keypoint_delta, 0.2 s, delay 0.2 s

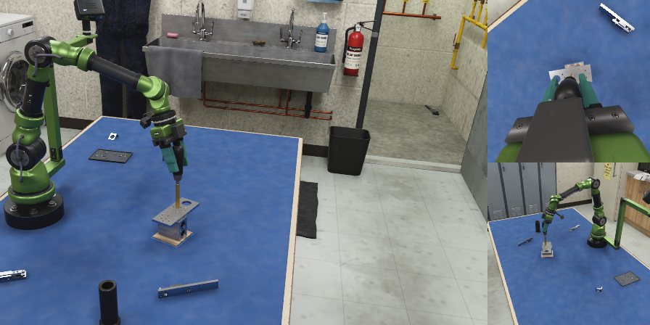R -146 599 1240, 31 94 -16, -47 0 -89, 40. Camera 832, 3 42 91, 100 -6 0

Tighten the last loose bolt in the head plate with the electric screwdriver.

R499509500495500491504500509
